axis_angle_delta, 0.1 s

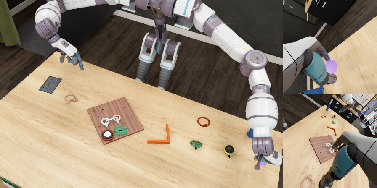R 563 -306 1065, 0 0 -100, 0 100 0, 83, tips 22 -12 152, 21 129 153, 8 54 93. L 546 863 863, -38 -21 -90, 25 -96 12, 31, tips 21 -22 153, 21 -94 155, 9 -54 85. Base. Camera 1550 543 2149, -64 -26 -72, -43 90 5

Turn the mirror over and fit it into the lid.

right position: 0.2 0.9 -0.2; rotation: 0.43 0.76 -0.49 2.1; gripper: 7.0; thumb: 0.0 1.1 0.1; index: 0.0 -0.7 0.2; middle: 0.0 -0.1 0.0
left position: 0.4 -3.6 3.1; rotation: -0.83 -0.42 0.37 8.1; gripper: 1.6; thumb: 0.0 -0.4 0.0; index: 0.1 0.4 -0.1; middle: 0.0 0.0 0.0
base: 0.0 0.0 0.0
